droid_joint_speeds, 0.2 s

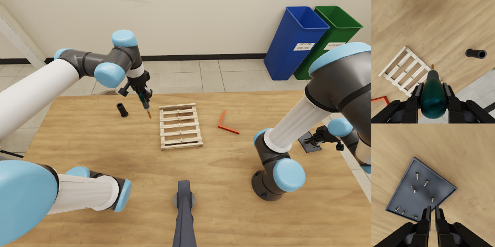R joints -84 0 138 127 76 -131, 280 -711 46, 21 22 -95, -71 70 1, 8. L joints 15 -10 109 100 90 -25, 428 182 280, 1 0 -100, 64 77 0, 37. Camera -91 -2 850, 53 -2 -85, -3 -100 0

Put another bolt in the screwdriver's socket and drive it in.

[-0.01, 0.05, 0.05, 0.11, -0.02, 0.10, 0.89, 0.00, 0.00, 0.00, 0.00, 0.00, 0.00, 0.68]
